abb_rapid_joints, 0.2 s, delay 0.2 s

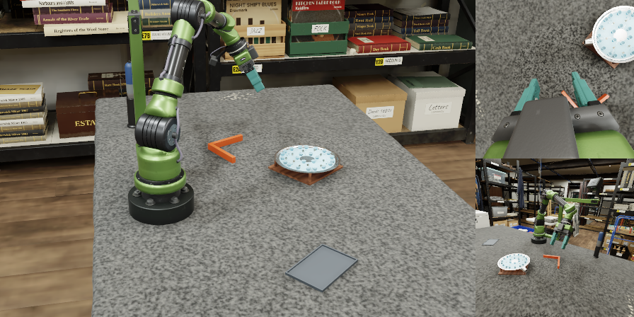R joints -54 30 8 82 -56 71 63, 352 399 954, 50 -5 -87, -12 -99 -1, 66. Camera -90 -1337 1534, 19 88 -43, 98 -21 1
MoveAbsJ [-54.1,30.0,7.6,81.8,-55.9,71.3,63.3], vmax, fine, tool0;
g_MoveTo 66.5;

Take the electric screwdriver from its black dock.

MoveAbsJ [-52.4,23.9,16.4,88.9,-52.1,56.3,46.7], vmax, fine, tool0;
